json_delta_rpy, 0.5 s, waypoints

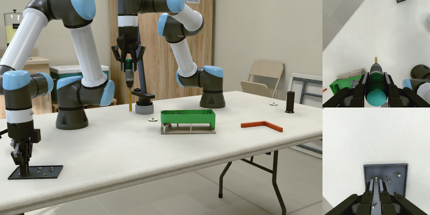R 567 -730 30, 0 0 -100, -87 49 0, 10. L 420 -290 307, 1 0 -100, -71 -71 -1, 33. Camera 1699 -909 452, -84 50 -21, 51 86 0

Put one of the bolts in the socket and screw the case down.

{"right": {"position": {"x": -0.6, "y": 0.2, "z": -3.7}}, "left": {"position": {"x": 0.0, "y": 0.1, "z": 0.8}, "grip": 0.27}}
